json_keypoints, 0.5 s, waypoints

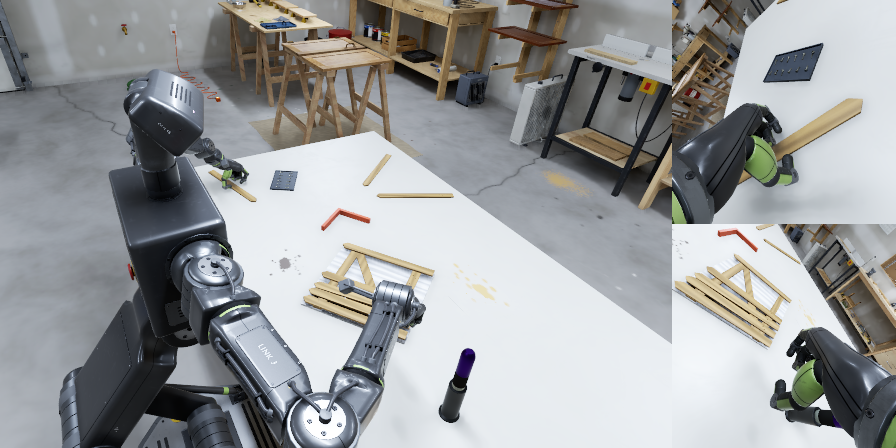R 400 -286 173, 0 0 -100, 82 57 0, 25, tips 16 19 106, 16 75 107, 6 44 74, -10 40 66, -22 40 59. L 353 708 10, 0 0 -100, -96 -28 0, 23, tips 17 -21 106, 17 -74 107, 6 -43 74, -10 -40 66, -21 -39 60. Base. Camera -56 -788 942, 41 70 -59, 88 -48 4
{"right": {"points": [400.0, -286.4, 293.1, 381.4, -299.4, 173.1, 418.2, -273.6, 173.1], "thumb": [15.8, 19.3, 106.2], "index": [16.3, 75.0, 107.4], "middle": [6.2, 43.5, 73.9], "ring": [-9.9, 40.4, 65.5], "little": [-21.7, 39.5, 59.4]}, "left": {"points": [353.3, 708.6, 129.6, 332.7, 702.1, 9.6, 373.8, 714.0, 9.6], "thumb": [16.9, -20.5, 106.1], "index": [17.0, -73.5, 107.2], "middle": [6.2, -43.3, 73.8], "ring": [-10.0, -40.4, 65.9], "little": [-20.8, -39.1, 59.5]}, "base": [0.0, 0.0, 0.000]}

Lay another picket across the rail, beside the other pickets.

{"right": {"points": [400.0, -286.9, 293.0, 381.3, -299.6, 173.0, 418.0, -273.9, 173.0], "thumb": [15.9, 19.5, 106.3], "index": [15.8, 75.2, 107.3], "middle": [6.2, 43.7, 73.7], "ring": [-9.9, 40.3, 65.2], "little": [-21.6, 39.5, 59.5]}, "left": {"points": [353.9, 707.5, 111.4, 333.2, 700.9, -8.5, 374.4, 712.7, -8.6], "middle": [6.3, -43.4, 73.5], "ring": [-10.1, -40.5, 65.8], "little": [-21.0, -39.5, 59.0]}, "base": [0.0, -0.2, 0.000]}
